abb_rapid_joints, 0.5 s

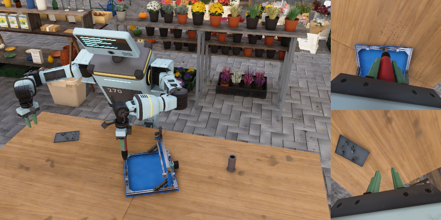R joints 103 64 -61 101 -95 103 -36, 502 -396 162, 0 1 -100, 94 -33 0, 30. L joints 126 36 -91 90 93 -91 158, 572 196 177, 5 0 -100, -97 -25 -5, 31. Torso joints 365. Base. Camera 1747 778 1190, -81 -25 -53, -28 96 -2
T_ROB_R: MoveAbsJ [102.6,64.2,-61.3,100.8,-95.1,103.4,-36.4], vmax, fine, tool0;
T_ROB_R: g_MoveTo 29.6;
T_ROB_L: MoveAbsJ [126.3,36.3,-90.6,89.7,93.1,-91.5,158.2], vmax, fine, tool0;
T_ROB_L: g_MoveTo 31.3;
Set_torso [364.8];
Set_base [0.0,0.0,0.0];

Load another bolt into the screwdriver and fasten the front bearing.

T_ROB_R: MoveAbsJ [102.6,64.1,-61.3,100.7,-95.1,103.5,-36.3], vmax, fine, tool0;
T_ROB_L: MoveAbsJ [126.2,36.1,-90.6,88.8,93.1,-91.7,157.5], vmax, fine, tool0;
T_ROB_L: g_MoveTo 0.0;
